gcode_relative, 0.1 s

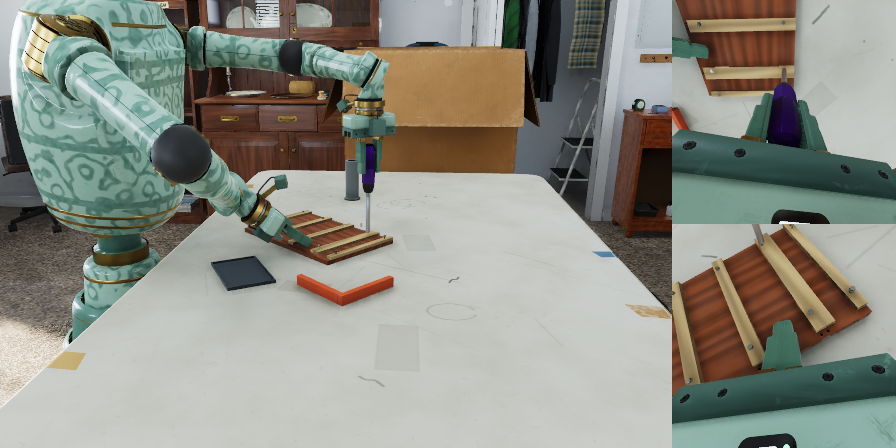R 445 -11 24, 69 40 -60, 51 -86 0, 0. L 577 82 172, 0 0 -100, 81 58 0, 27. Base. Camera 684 -1241 458, -13 94 -30, 99 13 -1

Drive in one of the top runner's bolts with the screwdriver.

T2 G91 G1 X0.0 Y0.0 Z0.0 A0.0 B0.0 C0.0 S0.0
